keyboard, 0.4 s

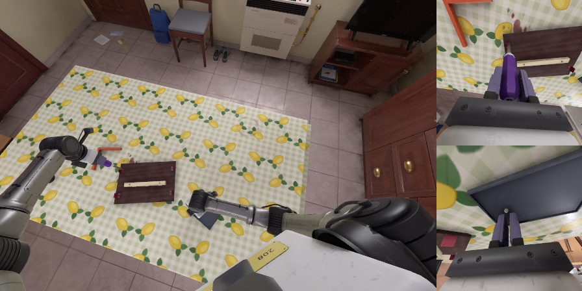R -117 850 -16, -21 96 -20, 69 0 -72, 7. L -531 666 190, 1 100 2, 97 0 -23, 29. Base. Camera 874, 0 93 36, 100 0 0

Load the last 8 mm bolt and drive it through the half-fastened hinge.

R> f2 L> x29
